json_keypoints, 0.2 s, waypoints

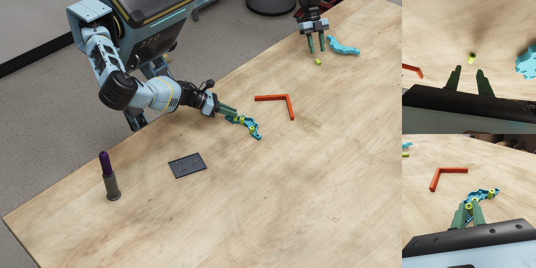R 508 4 43, 66 61 -44, 74 -62 25, 17. L 501 514 62, 51 -26 -82, 45 89 0, 36. Base. Camera 1423 -960 1251, -54 47 -70, 68 73 -4
{"right": {"points": [428.8, -69.5, 95.5, 494.1, 15.3, 38.2, 521.4, -7.4, 47.4]}, "left": {"points": [439.1, 545.5, 160.2, 513.2, 539.2, 62.0, 487.9, 489.6, 61.8]}, "base": [0.0, 0.0, 0.000]}

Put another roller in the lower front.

{"right": {"points": [429.0, -70.0, 92.1, 500.5, 9.6, 37.0, 515.4, -2.8, 42.0]}, "left": {"points": [439.1, 545.5, 159.7, 513.1, 539.2, 61.4, 487.7, 489.6, 61.3]}}
